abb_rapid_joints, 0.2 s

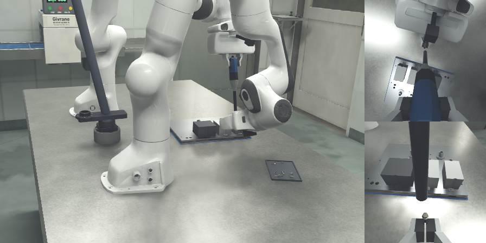R joints -32 18 28 149 74 58 19, 435 -236 101, 0 89 -45, 100 0 0, 2. L joints 60 11 -7 111 15 46 -33, 432 -162 309, 0 -27 -96, -97 -23 6, 30. Camera -304 -1487 591, 36 88 -32, 93 -37 3
T_ROB_R: MoveAbsJ [-32.0,17.5,27.7,148.9,74.3,58.2,18.7], vmax, fine, tool0;
T_ROB_R: g_MoveTo 1.9;
T_ROB_L: MoveAbsJ [59.5,11.2,-7.1,111.4,15.0,45.7,-32.7], vmax, fine, tool0;
T_ROB_L: g_MoveTo 30.3;

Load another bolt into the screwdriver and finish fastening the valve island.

T_ROB_R: g_MoveTo 0.0;
T_ROB_L: MoveAbsJ [59.5,12.1,-6.9,111.1,15.5,44.4,-32.9], vmax, fine, tool0;
T_ROB_L: g_MoveTo 0.0;
